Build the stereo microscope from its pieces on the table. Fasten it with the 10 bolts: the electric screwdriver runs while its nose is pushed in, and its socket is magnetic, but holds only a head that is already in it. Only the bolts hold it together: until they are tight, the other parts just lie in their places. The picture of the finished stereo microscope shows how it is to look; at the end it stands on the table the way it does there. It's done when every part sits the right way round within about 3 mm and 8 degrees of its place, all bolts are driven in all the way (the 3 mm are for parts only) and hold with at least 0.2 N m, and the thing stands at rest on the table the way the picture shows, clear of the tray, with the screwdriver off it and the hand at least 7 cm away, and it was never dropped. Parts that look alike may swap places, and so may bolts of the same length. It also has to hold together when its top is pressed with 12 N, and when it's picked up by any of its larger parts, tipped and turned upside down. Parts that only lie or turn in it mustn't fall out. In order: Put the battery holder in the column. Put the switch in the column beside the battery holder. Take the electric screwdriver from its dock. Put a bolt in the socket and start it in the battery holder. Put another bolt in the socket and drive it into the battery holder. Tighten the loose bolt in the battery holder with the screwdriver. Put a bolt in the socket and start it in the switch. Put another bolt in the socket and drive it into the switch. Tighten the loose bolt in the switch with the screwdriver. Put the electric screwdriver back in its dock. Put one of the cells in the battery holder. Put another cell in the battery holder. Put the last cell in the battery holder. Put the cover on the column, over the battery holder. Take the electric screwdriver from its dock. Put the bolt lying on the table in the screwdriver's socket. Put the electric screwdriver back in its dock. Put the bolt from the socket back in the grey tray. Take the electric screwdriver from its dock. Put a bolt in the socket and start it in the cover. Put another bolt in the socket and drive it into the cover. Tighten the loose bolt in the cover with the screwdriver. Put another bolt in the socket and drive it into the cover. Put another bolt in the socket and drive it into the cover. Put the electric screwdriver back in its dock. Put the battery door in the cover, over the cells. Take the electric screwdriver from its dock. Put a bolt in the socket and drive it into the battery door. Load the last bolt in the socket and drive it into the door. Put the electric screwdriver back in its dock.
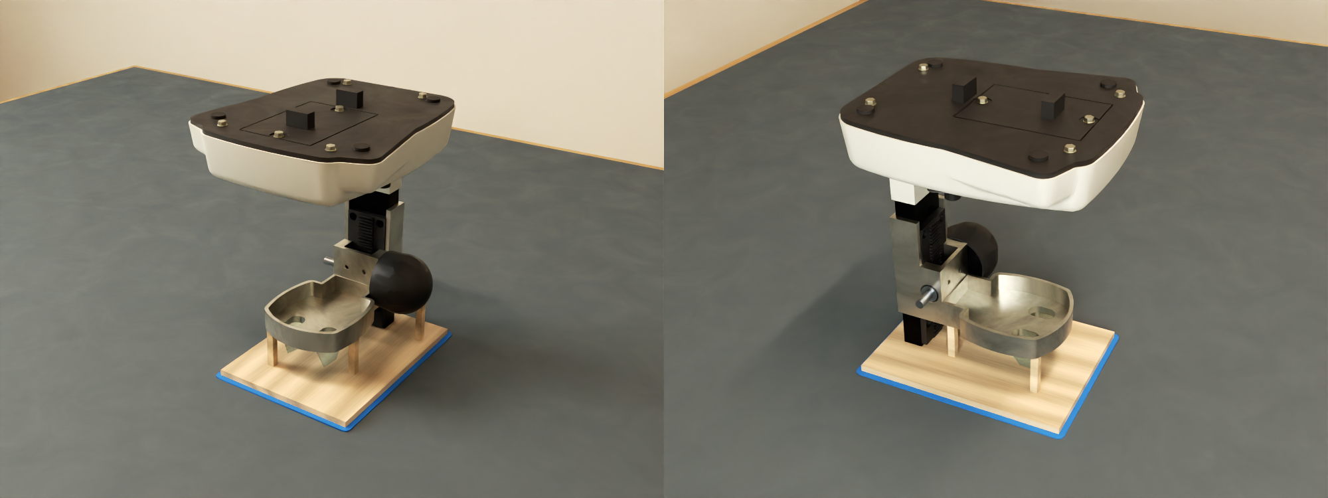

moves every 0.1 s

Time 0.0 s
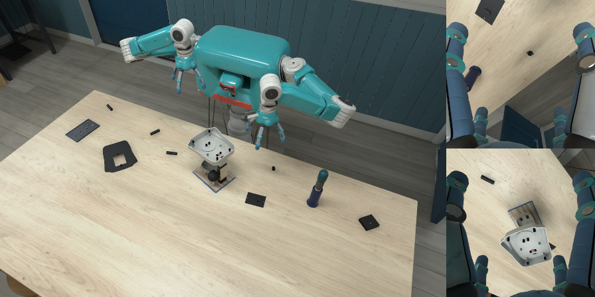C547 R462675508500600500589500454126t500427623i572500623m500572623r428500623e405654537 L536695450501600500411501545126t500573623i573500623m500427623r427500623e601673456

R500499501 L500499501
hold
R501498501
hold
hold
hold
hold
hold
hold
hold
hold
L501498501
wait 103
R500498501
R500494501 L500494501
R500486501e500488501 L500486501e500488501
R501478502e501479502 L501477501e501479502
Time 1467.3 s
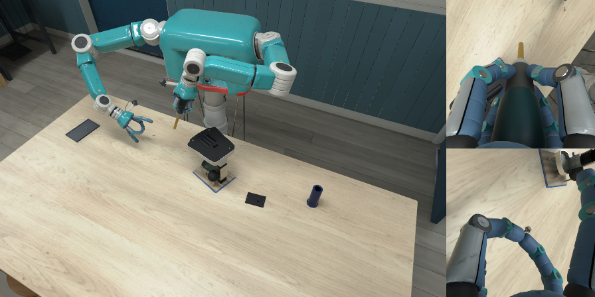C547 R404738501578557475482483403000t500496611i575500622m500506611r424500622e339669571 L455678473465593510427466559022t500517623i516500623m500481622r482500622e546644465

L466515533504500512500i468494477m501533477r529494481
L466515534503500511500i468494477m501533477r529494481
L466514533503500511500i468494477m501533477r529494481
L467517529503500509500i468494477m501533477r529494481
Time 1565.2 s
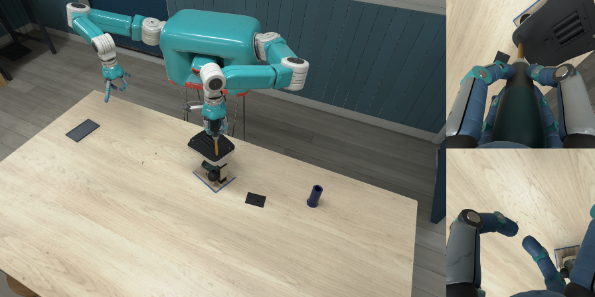C547 R382693521501600500595499470012t500487611i596500608m500512611r405500610e340637580 L489679441500600499420500560022t500517623i516500623m500481622r482500622e556639467

Lt501477486i468496477m503533476r528496482
L500499501t501477486i468496477m503533476r528496482
L501500501t501477486i468496477m503533476r528496482
L501501501t501477486i468496477m503533476r528496482
L501500501t501477486i468496477m503533476r528496482
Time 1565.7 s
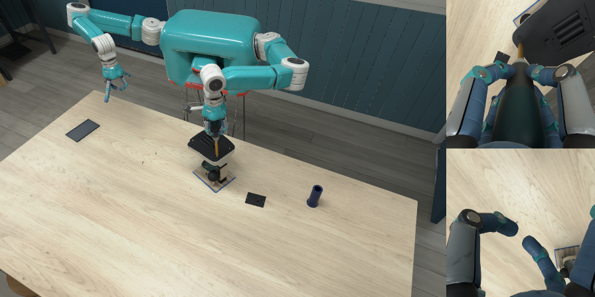C547 R382693521501600500595499470012t500487611i596500608m500512611r405500610e340637580 L489680441500600499420500560022t500517623i516500623m500481622r482500622e556640466

L500500501t501477486i468496477m503533476r528496482
L500499501t501477486i468496477m503533476r528496482
L500500501t501477486i468496477m503533476r528496482
L500500501t501477486i468496477m503533476r528496482
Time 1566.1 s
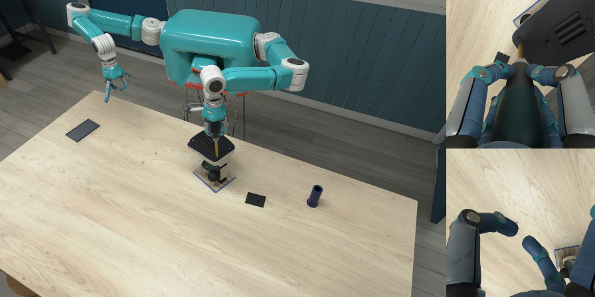C547 R382693521501600500595499470012t500487611i596500608m500512611r405500610e340637580 L489681441500600499420500560022t500517623i516500623m500481622r482500622e556640466

L500500501t501477486i468496477m503533476r528496482
L501500501t501477486i468496477m503533476r528496482
L501500502t501477486i468496477m503533476r528496482
L501500502t501477486i468496477m503533476r528496482
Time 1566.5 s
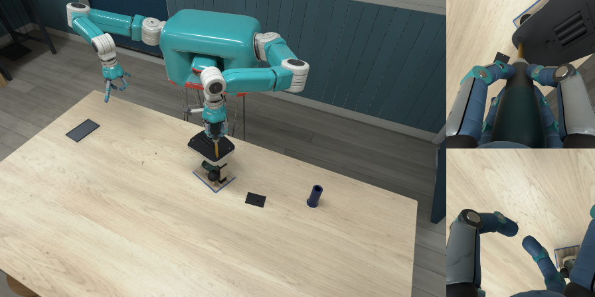C547 R382693521501600500595499470012t500487611i596500608m500512611r405500610e340637580 L489682441500600499420500560022t500517623i516500623m500481622r482500622e557641466

Lt501477486i468496477m503533476r528496482
L500498501t501477486i468496477m503533476r528496482
Lt501477486i468496477m503533476r528496482
Lt501477486i468496477m503533476r528496482
Lt501477486i468496477m503533476r528496482
Lt501477486i468496477m503533476r528496482
Lt501477486i468496477m503533476r528496482
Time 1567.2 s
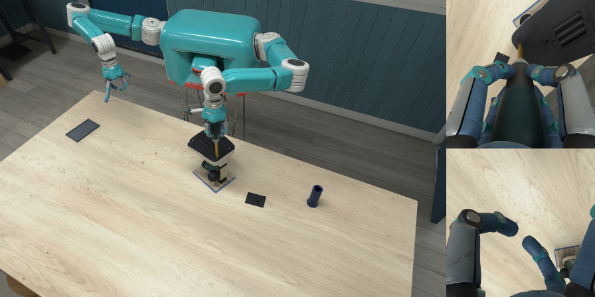C547 R382693521501600500595499470012t500487611i596500608m500512611r405500610e340637580 L489682441500600499420500560022t500517623i516500623m500481622r482500622e557641466

Lt501477486i468496477m503533476r528496482
Lt501477486i468496477m503533476r528496482
Lt501477486i468496477m503533476r528496482
L501496500t501477486i468496477m503533476r528496482
L502495500t501477486i468496477m503533476r528496482
L501493501t501477486i468496477m503533476r528496482
L501492501t501477486i468496477m503533476r528496482
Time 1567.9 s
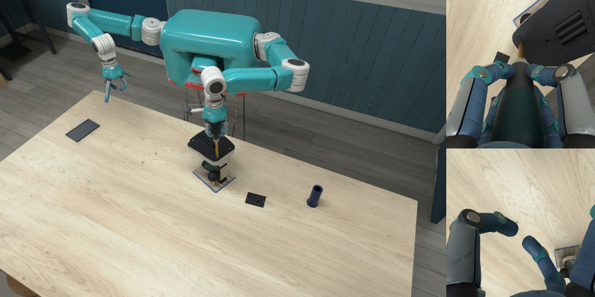C547 R382693521501600500595499470012t500487611i596500608m500512611r405500610e340637580 L490681441500600499420500560022t500517623i516500623m500481622r482500622e557641466

L501493501t501477486i468496477m503533476r528496482
L502495500t501477486i468496477m503533476r528496482
Lt501477486i468496477m503533476r528496482
Lt501477486i468496477m503533476r528496482
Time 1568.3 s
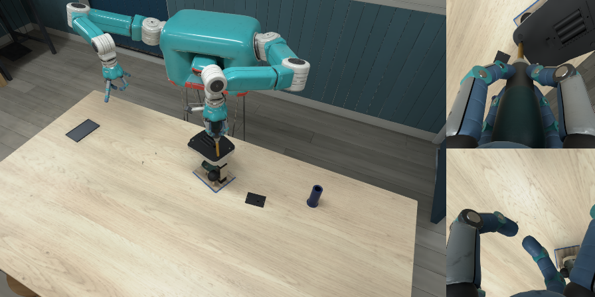C547 R382693521501600500595499470012t500487611i596500608m500512611r405500610e340637580 L490680440500600499420500560022t500517623i516500623m500481622r482500622e557640467

Lt501477486i468496477m503533476r528496482
Lt501477486i468496477m503533476r528496482
Lt501477486i468496477m503533476r528496482
Lt501477486i468496477m503533476r528496482
L500498501t501477486i468496477m503533476r528496482
L500499501t501477486i468496477m503533476r528496482
L500500502t501477486i468496477m503533476r528496482
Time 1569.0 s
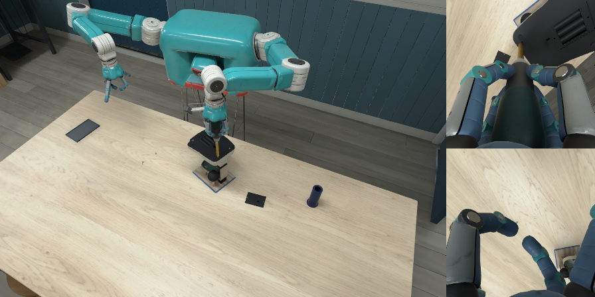C547 R382693521501600500595499470012t500487611i596500608m500512611r405500610e340637580 L490680440500600499420500560022t500517623i516500623m500481622r482500622e557640466

L500500502t501477486i468496477m503533476r528496482
L501498501t501477486i468496477m503533477r528496482
Lt501477486i468496477m503533477r528496482
Lt501477486i468496477m503533477r528496482
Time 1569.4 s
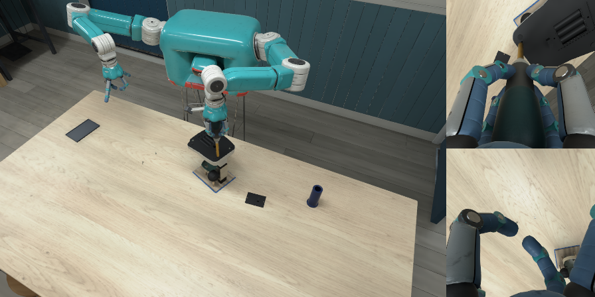C547 R382693521501600500595499470012t500487611i596500608m500512611r405500610e340637580 L490680440500600499420500560022t500517623i516500623m500481622r482500622e557640466

Lt501477486i468496477m503533477r528496482
Lt501477486i468496477m503533477r528496482
Lt501477486i468496477m503533477r528496482
Lt501477486i468496477m503533477r528496482
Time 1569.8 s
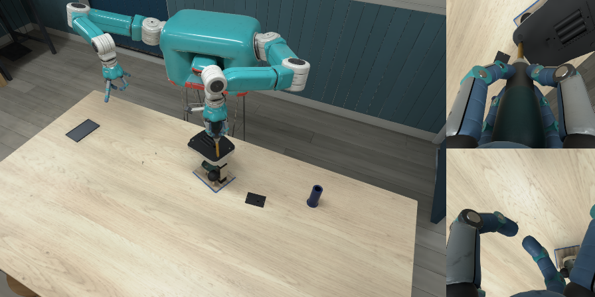C547 R382693521501600500595499470012t500487611i596500608m500512611r405500610e340637580 L490680440500600499420500560022t500517623i516500623m500481622r482500622e557640466

Lt501477486i468496477m503533477r528496482
Lt501477486i468496477m503533477r528496482
Lt501477486i468496477m503533477r528496482
Lt501477486i468496477m503533477r528496482
Lt501477486i468497477m503533477r528496482
Lt501477486i468497477m503533477r528496482
L500497501t501477486i468497477m503533477r528496482
